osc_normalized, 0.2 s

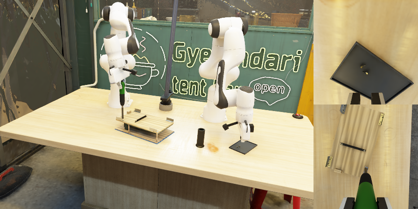R 457 -147 285, 0 24 -97, 100 0 0, 30. L 422 546 59, -1 7 -100, -99 -16 0, 15. Camera 1814 463 717, -90 -27 -34, -29 96 3

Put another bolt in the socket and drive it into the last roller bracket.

[-0.009, 0.004, 0.088, 0.000, 0.000, 0.000, 1.00, 0.000, 0.000, 0.000, 0.000, 0.000, 0.000, 0.62]
